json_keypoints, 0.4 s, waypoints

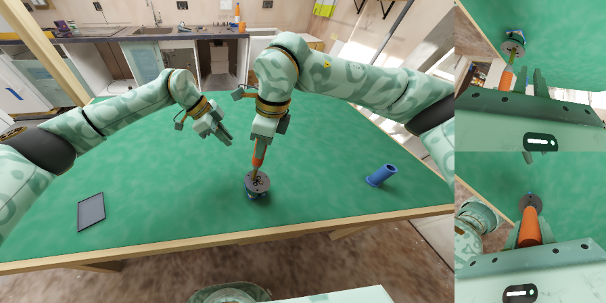R 452 -131 221, 0 0 -100, 87 -49 0, 33. L 534 -51 188, -16 -59 -79, 97 -26 0, 15. Base. Camera 181 -9 524, 67 -7 -74, -11 -99 0
{"right": {"points": [452.6, -131.3, 341.4, 429.4, -118.4, 221.4, 475.6, -144.4, 221.4]}, "left": {"points": [552.7, 20.2, 282.3, 550.3, -55.3, 187.5, 516.9, -46.3, 187.5]}, "base": [0.0, 0.0, 0.000]}

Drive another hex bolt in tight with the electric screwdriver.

{"right": {"points": [453.5, -131.9, 340.3, 443.8, -127.0, 220.4, 461.2, -136.9, 220.3]}, "left": {"points": [553.4, 20.3, 281.5, 551.3, -55.2, 186.7, 517.8, -46.5, 186.8]}, "base": [0.2, 0.2, 0.000]}
